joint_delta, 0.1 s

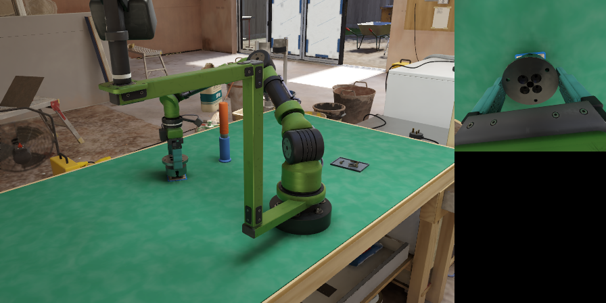R joints 28 54 59 87 -72 79 -46, 478 78 63, 1 1 -100, -90 43 0, 90. Camera -605 806 596, 69 -62 -37, -67 -74 -3

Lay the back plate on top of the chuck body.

R498503498499500500501490
